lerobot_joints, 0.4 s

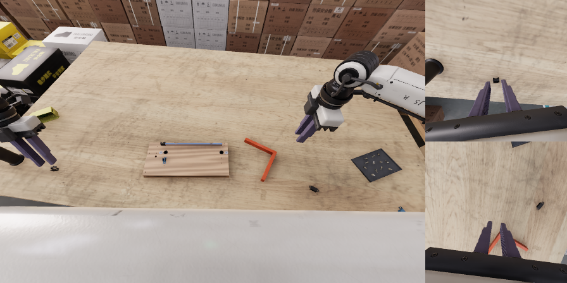R joints 67 56 -77 99 -104 86 -43, 461 -300 108, 0 1 -100, -100 9 0, 22. L joints 57 59 -66 42 80 -94 172, 377 596 50, -34 -7 -94, 19 -98 0, 29. Torso joints 399. Base. Camera 138 1 593, 52 1 -86, 1 -100 0
{"right_j1.pos": 66.5, "right_j2.pos": 56.1, "right_j3.pos": -76.6, "right_j4.pos": 99.3, "right_j5.pos": -103.7, "right_j6.pos": 85.6, "right_j7.pos": -42.7, "right_grip.pos": 17, "left_j1.pos": 56.9, "left_j2.pos": 59.4, "left_j3.pos": -66.4, "left_j4.pos": 42.4, "left_j5.pos": 80.2, "left_j6.pos": -94.4, "left_j7.pos": 171.9, "left_grip.pos": 23, "t1.pos": 399.2, "forward.pos": 0.0, "left.pos": 0.0, "turn_left.pos": 0.0}

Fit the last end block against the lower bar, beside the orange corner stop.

{"right_j1.pos": 66.5, "right_j2.pos": 56.1, "right_j3.pos": -76.6, "right_j4.pos": 99.3, "right_j5.pos": -103.7, "right_j6.pos": 85.6, "right_j7.pos": -42.7, "right_grip.pos": 17, "left_j1.pos": 54.5, "left_j2.pos": 58.1, "left_j3.pos": -66.1, "left_j4.pos": 40.8, "left_j5.pos": 80.3, "left_j6.pos": -91.4, "left_j7.pos": 170.5, "left_grip.pos": 23, "t1.pos": 399.2, "forward.pos": 0.0, "left.pos": 0.1, "turn_left.pos": 0.0}
